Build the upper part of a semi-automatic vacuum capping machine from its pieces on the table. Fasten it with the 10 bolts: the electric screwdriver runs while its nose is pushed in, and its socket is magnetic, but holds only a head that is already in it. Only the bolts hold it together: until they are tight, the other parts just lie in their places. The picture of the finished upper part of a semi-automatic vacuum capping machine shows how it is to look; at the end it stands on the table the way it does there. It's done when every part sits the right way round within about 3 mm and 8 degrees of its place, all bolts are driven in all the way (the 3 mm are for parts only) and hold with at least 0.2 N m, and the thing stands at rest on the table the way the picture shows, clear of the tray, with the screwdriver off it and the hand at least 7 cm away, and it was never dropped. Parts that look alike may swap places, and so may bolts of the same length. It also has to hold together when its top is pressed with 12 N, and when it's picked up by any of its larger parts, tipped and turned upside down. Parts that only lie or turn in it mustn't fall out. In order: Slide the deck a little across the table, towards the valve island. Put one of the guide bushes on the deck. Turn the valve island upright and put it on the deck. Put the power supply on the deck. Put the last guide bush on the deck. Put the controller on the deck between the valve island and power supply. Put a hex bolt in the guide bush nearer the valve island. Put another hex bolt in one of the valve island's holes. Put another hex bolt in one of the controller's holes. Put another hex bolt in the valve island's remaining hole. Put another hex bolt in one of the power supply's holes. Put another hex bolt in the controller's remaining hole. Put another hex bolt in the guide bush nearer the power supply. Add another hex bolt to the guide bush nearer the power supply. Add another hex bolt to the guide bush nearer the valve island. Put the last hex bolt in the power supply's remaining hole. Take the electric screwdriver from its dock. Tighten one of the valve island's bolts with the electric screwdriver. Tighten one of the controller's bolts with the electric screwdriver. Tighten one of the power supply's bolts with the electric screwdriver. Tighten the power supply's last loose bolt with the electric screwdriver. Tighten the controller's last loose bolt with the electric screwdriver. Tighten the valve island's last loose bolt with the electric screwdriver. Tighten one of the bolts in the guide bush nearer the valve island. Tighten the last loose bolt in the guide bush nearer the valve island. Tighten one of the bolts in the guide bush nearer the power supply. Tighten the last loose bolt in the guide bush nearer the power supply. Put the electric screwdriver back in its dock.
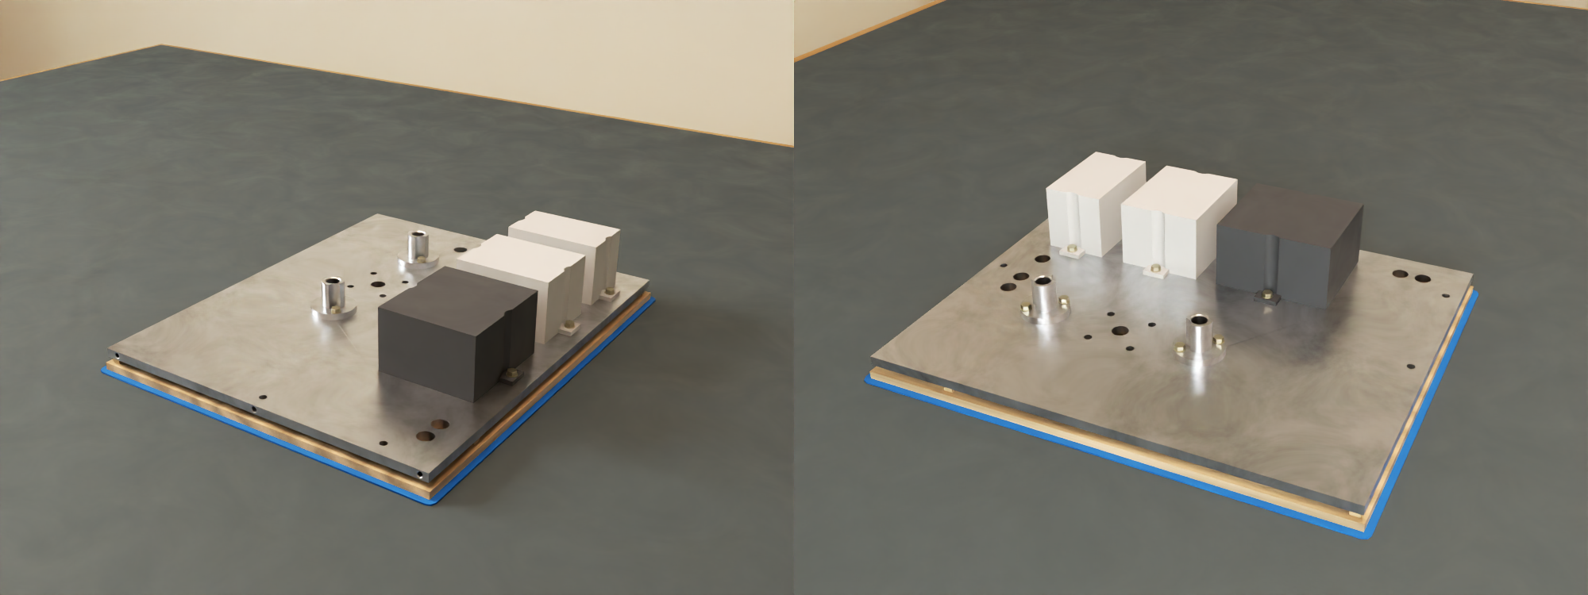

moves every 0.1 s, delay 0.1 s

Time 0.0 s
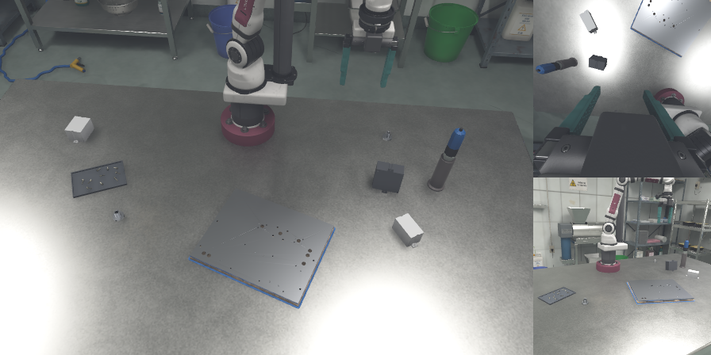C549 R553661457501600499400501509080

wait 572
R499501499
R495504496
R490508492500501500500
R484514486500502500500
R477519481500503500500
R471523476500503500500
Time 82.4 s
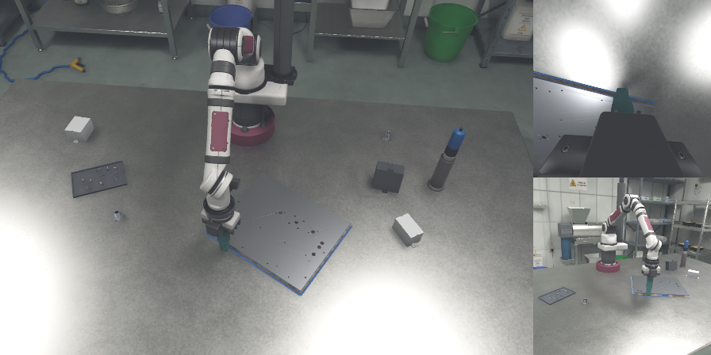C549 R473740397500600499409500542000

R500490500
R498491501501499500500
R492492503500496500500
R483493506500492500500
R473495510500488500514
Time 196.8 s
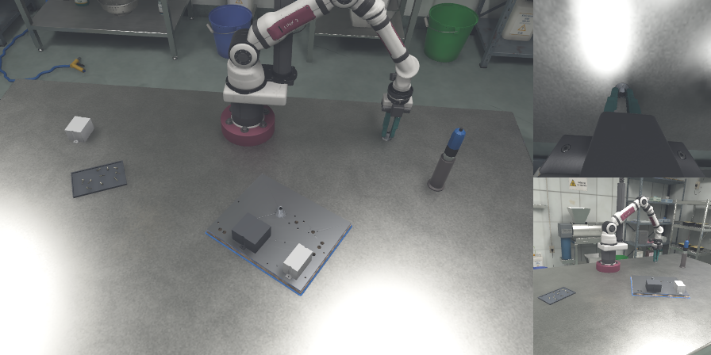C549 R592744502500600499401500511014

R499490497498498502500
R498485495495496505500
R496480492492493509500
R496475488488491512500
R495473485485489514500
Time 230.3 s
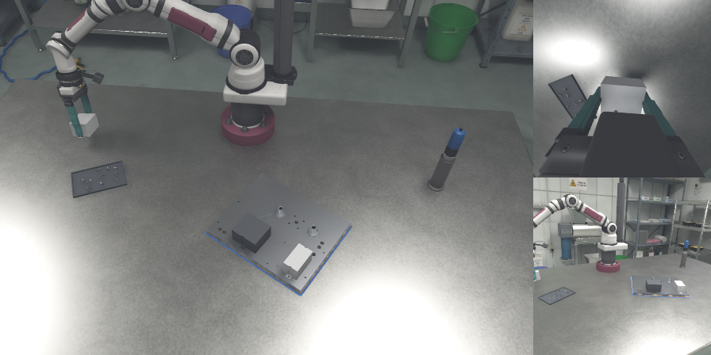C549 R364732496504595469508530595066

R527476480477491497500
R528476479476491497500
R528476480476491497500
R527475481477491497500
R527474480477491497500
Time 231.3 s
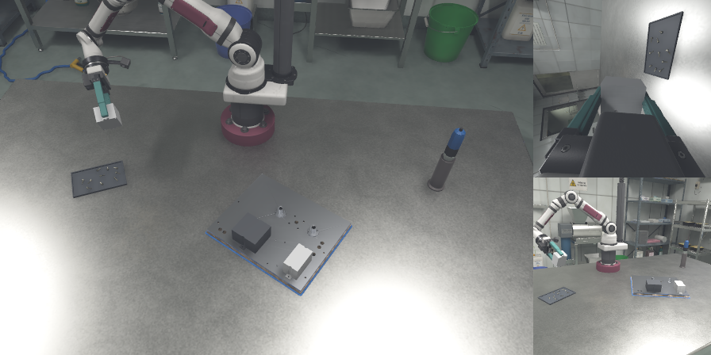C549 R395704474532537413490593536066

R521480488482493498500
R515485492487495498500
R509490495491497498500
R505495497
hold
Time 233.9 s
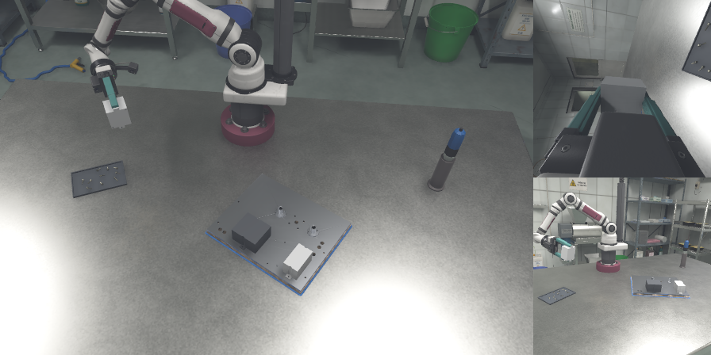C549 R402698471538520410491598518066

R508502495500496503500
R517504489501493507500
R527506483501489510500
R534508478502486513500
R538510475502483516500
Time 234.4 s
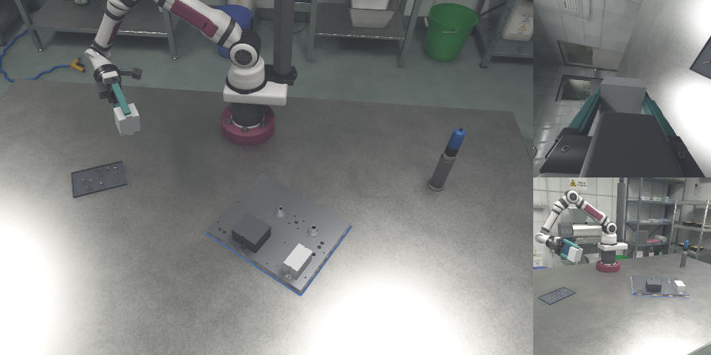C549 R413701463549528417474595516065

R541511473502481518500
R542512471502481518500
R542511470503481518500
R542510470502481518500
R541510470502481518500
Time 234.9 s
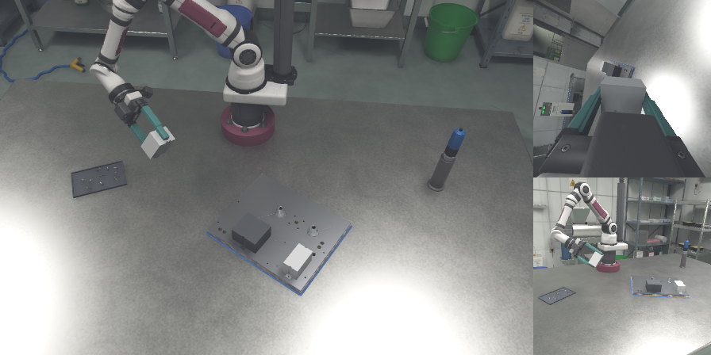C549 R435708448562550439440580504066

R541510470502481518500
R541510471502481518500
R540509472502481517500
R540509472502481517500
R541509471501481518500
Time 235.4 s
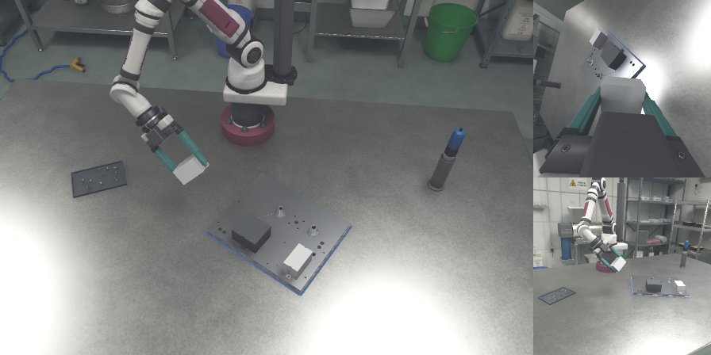C549 R458714432559573465419555480066

R540509471501482518500
R539509471501482517500
R538508470501481517500
R538507470501481517500
R538507470501482517500
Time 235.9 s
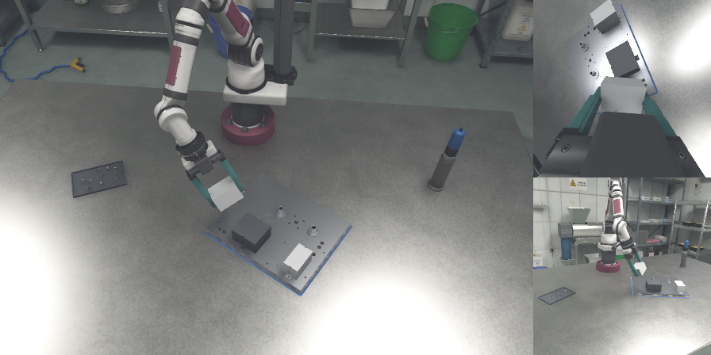C549 R481719414537592488418526449066

R538508469501482517500
R537508468501481517500
R536507467500481517500
R533508470500483515500
R528510473500486513500
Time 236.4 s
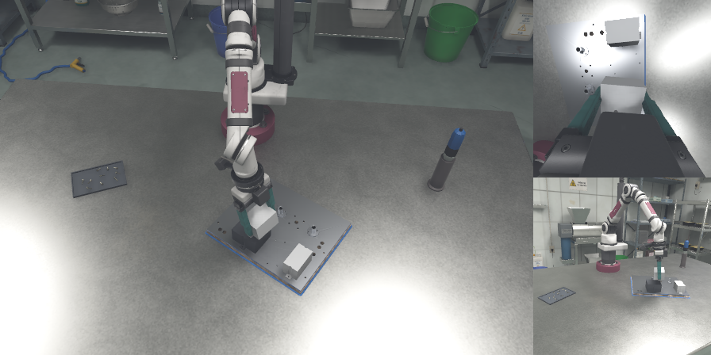C549 R498723399511599498434506425066

R520515480500490509500
R512521489500494505500
R505523495499497502500
R501522498
R500518500
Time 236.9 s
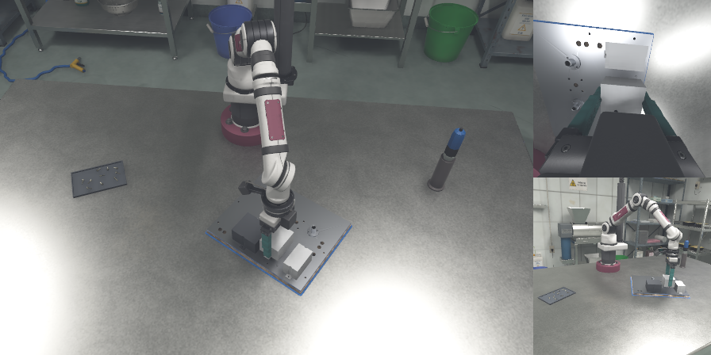C549 R504734394501600499442500419066

R500511500
R500505500
hold
R500500500
hold
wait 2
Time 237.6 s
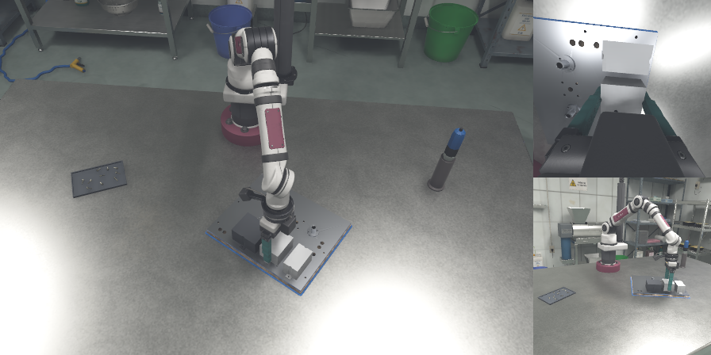C549 R504738394501600498442500419066

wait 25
R500502500
R500504500
R500504500
hold
R500502500
hold
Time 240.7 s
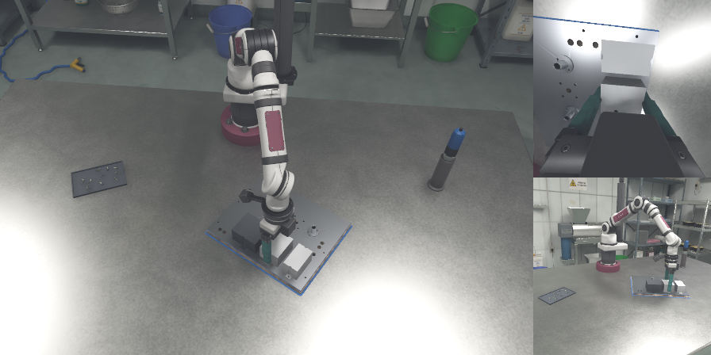C549 R504739394502600498442500419066

hold
R500500501500500500514
R500500501500500500512
hold
hold
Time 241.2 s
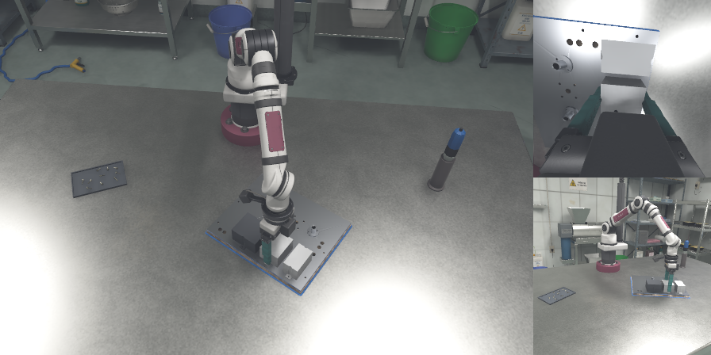C549 R504740394501600498442499419078

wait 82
R500499499
R500495499
R500489499
R500481500
R499476501
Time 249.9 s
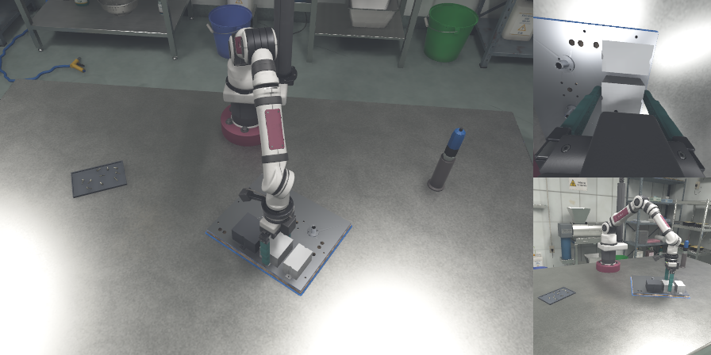C549 R504735394501600498442499419078

R495474502501500501500
R487477505503500503500
R477485510505501505500
R467494515506501507500
R458501520508501510500
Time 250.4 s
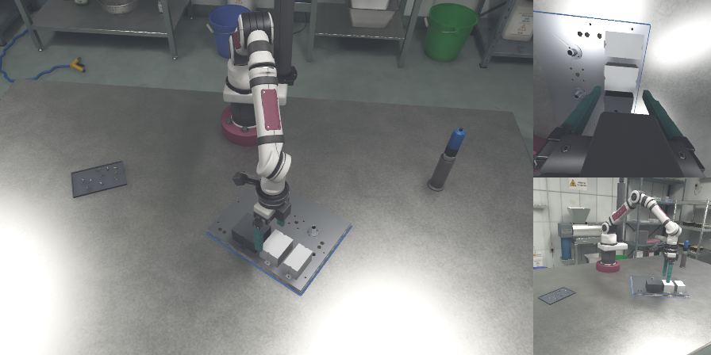C549 R497725397496600503441500419078

R452506523510501512500
R451507523510502512500
R450507524510502512490
R449506524510501512500
R449505525510501512480
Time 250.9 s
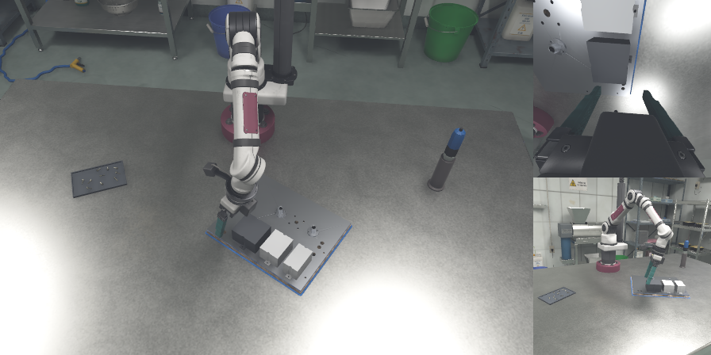C549 R471728409477595519439501421071

R450504524510501512500
R450505524510501513490
R449505524510501513500
R449506524510501512490
R450506523510501512500
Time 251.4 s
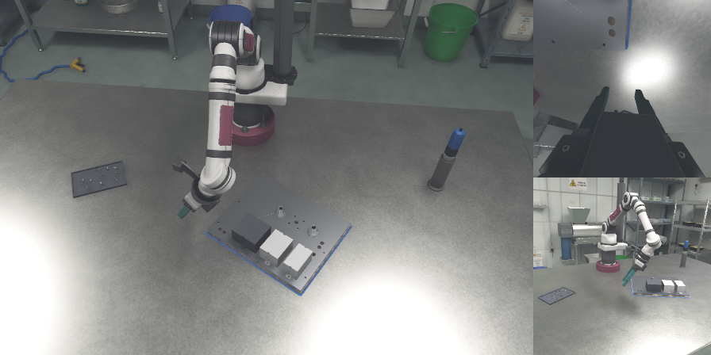C549 R443730422459584536437502422041

R450506522510501512491
R449506522510501513500
R450506523510501513493
R451505523510501512500
R451504523509500512500
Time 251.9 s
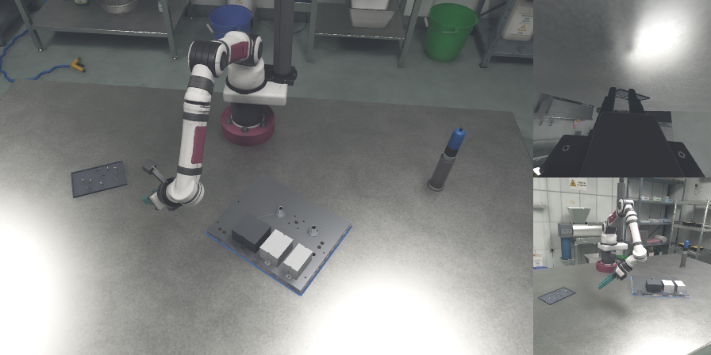C549 R416733434444565551434502425021

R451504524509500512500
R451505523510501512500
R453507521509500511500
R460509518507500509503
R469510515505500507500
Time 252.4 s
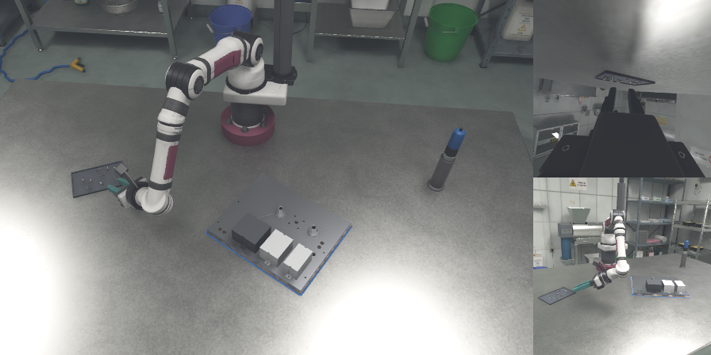C549 R390736445435544561432501427021

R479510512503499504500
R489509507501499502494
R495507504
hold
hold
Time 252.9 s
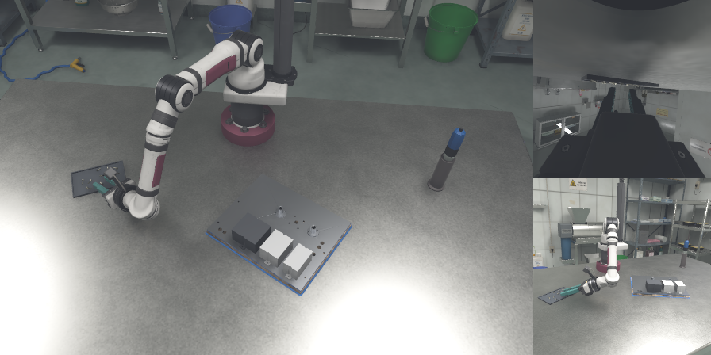C549 R382740450432538563432501427018

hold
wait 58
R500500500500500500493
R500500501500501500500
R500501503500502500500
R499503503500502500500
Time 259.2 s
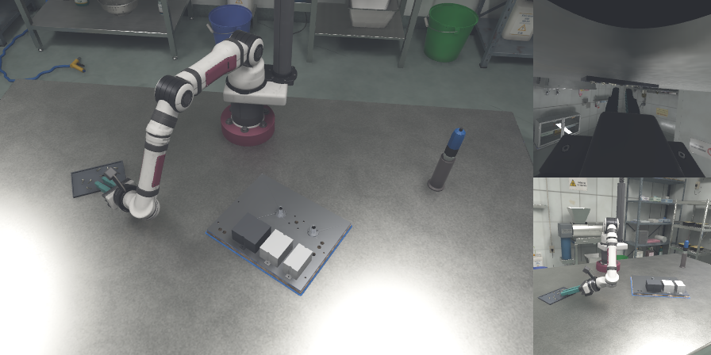C549 R382740450433538563431501427011

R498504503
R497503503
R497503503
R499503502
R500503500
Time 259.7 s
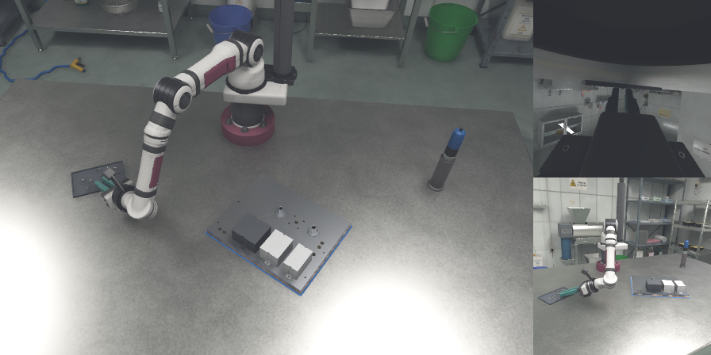C549 R380742452434538564430500428011

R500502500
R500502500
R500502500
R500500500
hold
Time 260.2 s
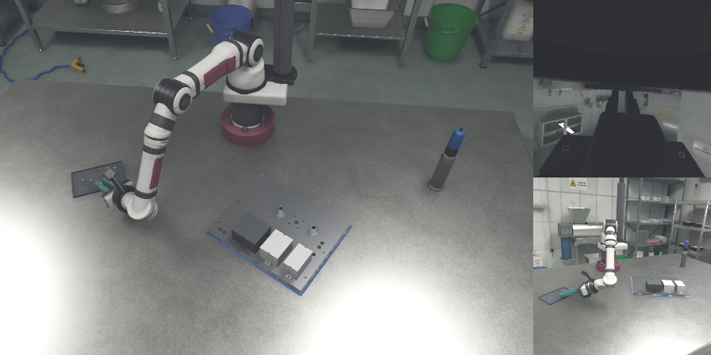C549 R380742452434538564430500428011

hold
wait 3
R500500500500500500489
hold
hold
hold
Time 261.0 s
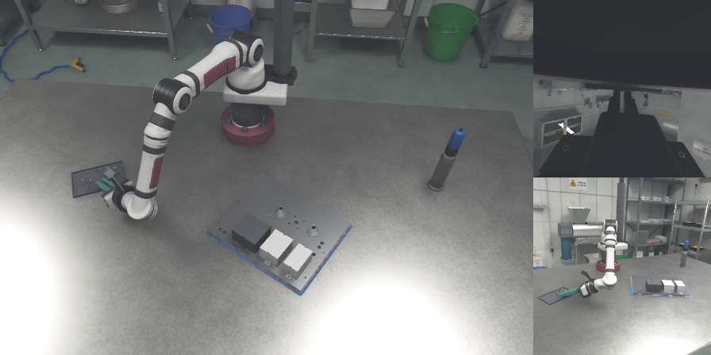C549 R380742452434538564430500428006

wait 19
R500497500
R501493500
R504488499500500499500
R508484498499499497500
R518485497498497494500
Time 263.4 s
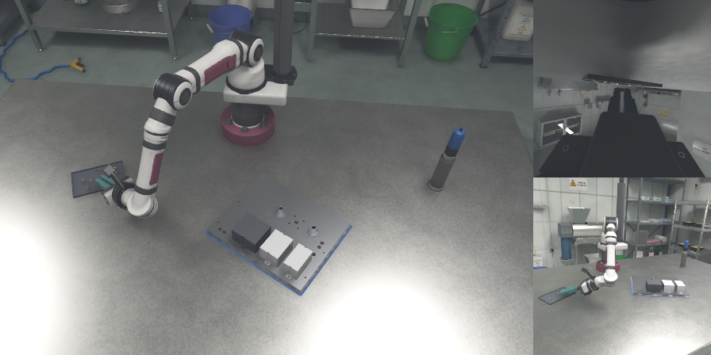C549 R382737451434540563431501427006

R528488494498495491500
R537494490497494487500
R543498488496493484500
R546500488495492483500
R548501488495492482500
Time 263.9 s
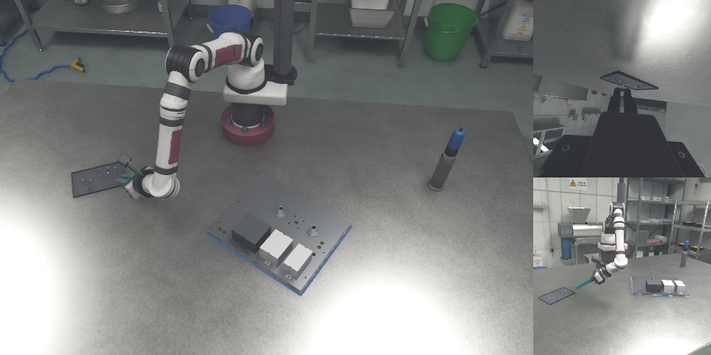C549 R403734446437559551444511418006

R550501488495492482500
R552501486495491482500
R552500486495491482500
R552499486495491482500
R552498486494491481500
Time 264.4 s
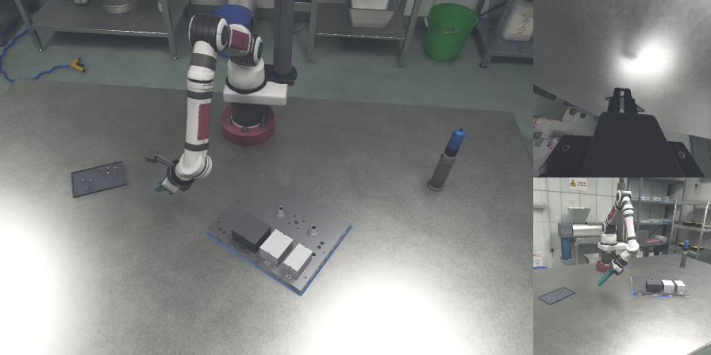C549 R431734439452581534464518408006

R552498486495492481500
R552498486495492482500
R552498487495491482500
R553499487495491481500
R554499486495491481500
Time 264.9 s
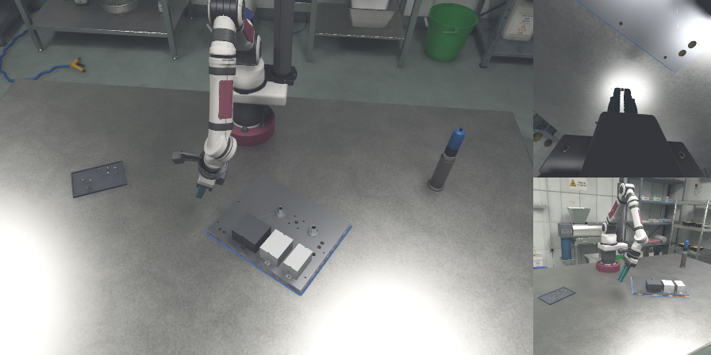C549 R460733432476595520487517402006

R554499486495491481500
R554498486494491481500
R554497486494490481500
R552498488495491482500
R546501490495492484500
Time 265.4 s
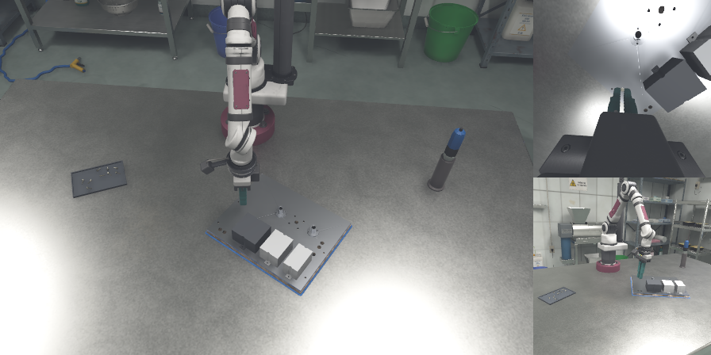C549 R489732426504599510508509401006

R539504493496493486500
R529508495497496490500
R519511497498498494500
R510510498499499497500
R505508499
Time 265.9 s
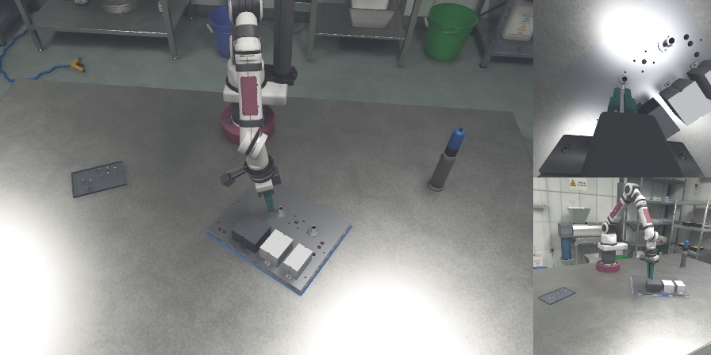C549 R503737423518598506517503401006

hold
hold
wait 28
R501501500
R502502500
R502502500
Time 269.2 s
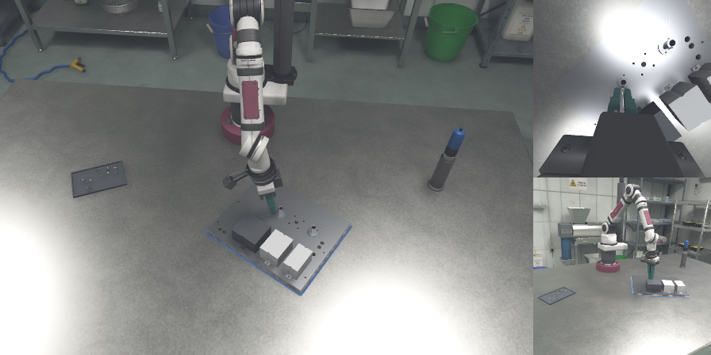C549 R503738423518598506517503401006

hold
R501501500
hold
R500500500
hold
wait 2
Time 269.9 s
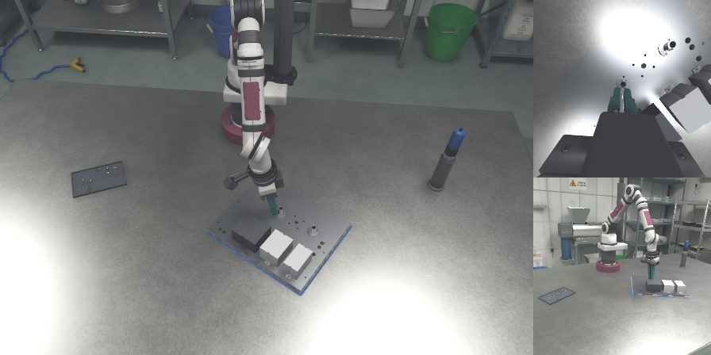C549 R504738423518598506517503401006

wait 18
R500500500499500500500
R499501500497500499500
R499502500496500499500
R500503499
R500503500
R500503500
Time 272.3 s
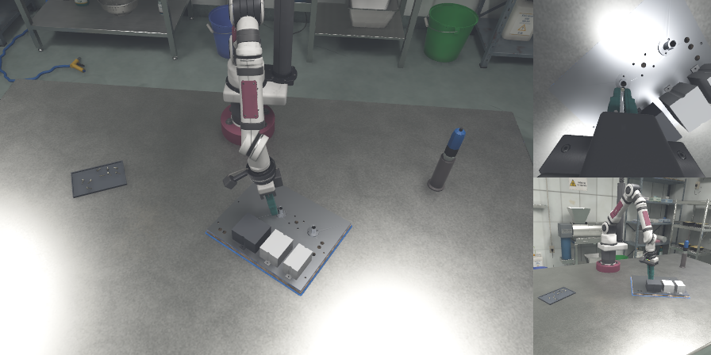C549 R504739423519598502517499401006

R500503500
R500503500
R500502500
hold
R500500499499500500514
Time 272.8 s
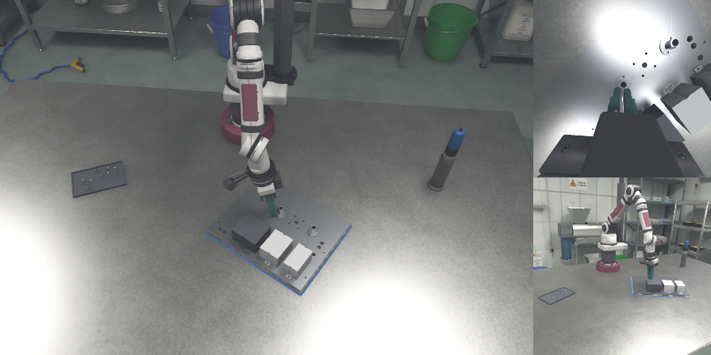C549 R504741423519598502517499401006

R500500499499500500505
hold
R500500500
hold
hold
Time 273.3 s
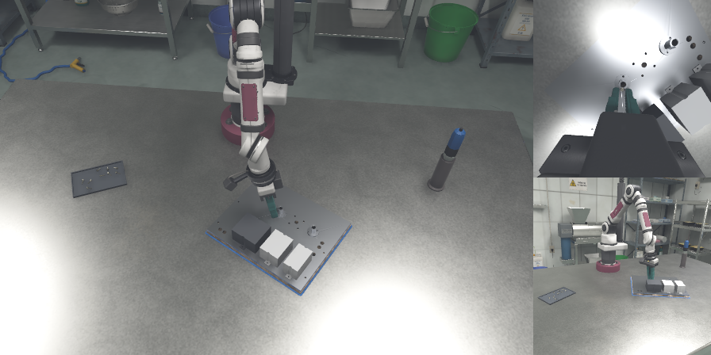C549 R504741423519598501517498401011

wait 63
R500497500
R498493500
R495488500501501500500
R492484500501502500500
R488485502502506500500
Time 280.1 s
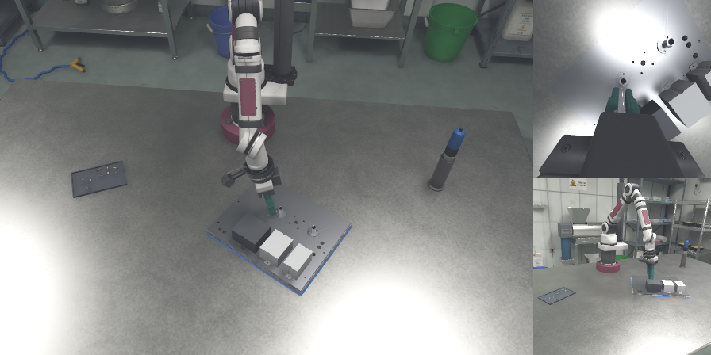C549 R502736423520598502515499401011

R484488504504511499500
R479493507506517498500
R474498509507523498500
R469500511509528498500
R465501513511532498500
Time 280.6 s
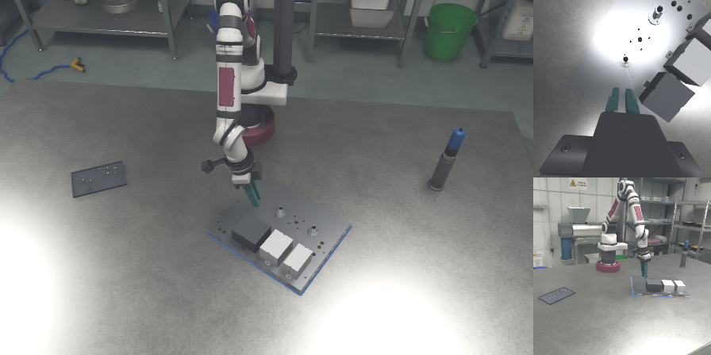C549 R488732427525597504479510403011

R463503515512534497500
R461504516512536497500
R460503516513536497500
R460502515513536497500
R461502515514536496500
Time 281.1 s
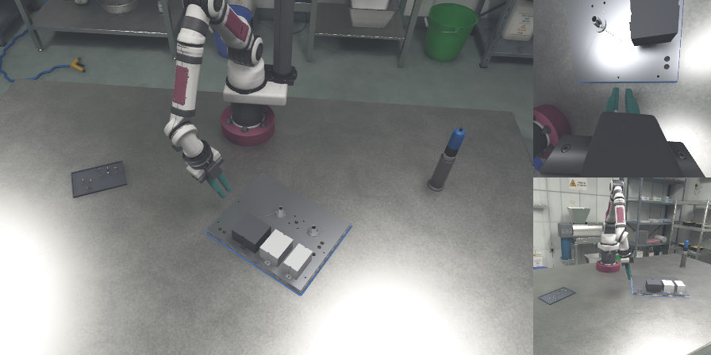C549 R467733436536593506426532441011

R462503515514536496500
R462502515514536496500
R461501514514535495500
R460501514514535495500
R461501515515535494500
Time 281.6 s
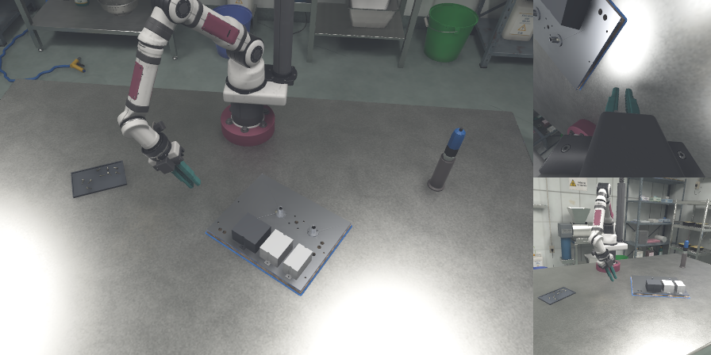C549 R446734444548588500413548510011

R462502515515534493500
R462502514514534493500
R461502514514534493500
R461502513514534492500
R461502513514533491500
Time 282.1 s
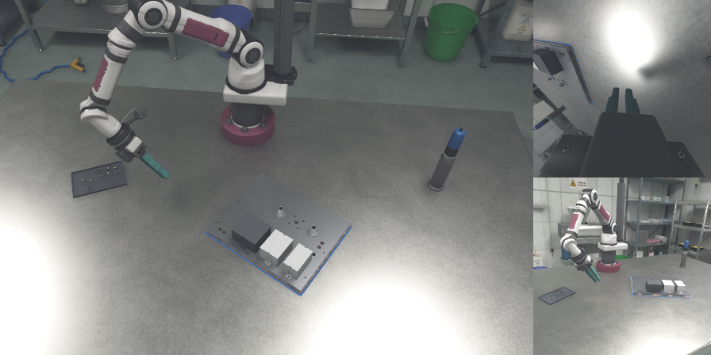C549 R425734452557581488447547571011

R460501513514533490500
R460501513514533489500
R461501512513533488500
R460502512513532488500
R459502511513531487500
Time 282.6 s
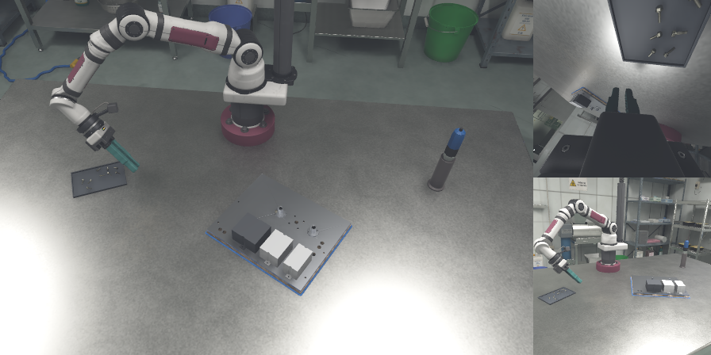C549 R404734458562573471510530595011

R461502510512530487500
R463503509510528488500
R469504507508524489500
R476506506507520491500
R485509503505514494500
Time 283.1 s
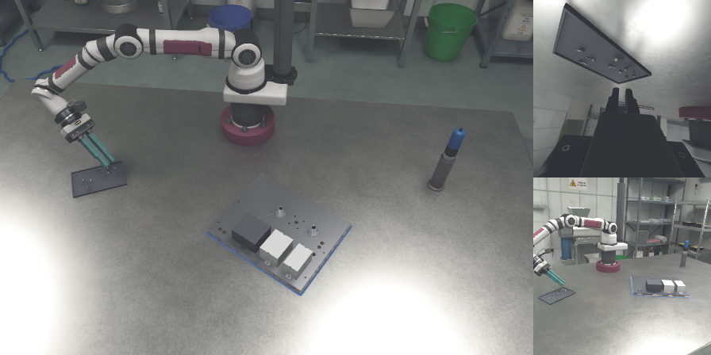C549 R386735463560566455557505582011

R493512499502509496500
R498512497
R500509497500502500500
hold
hold
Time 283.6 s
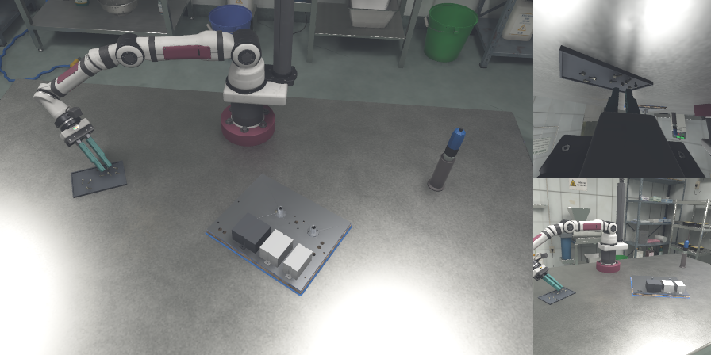C549 R385740462558565451564501577011

R500501500
hold
hold
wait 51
R501501499500499500500
R502503498
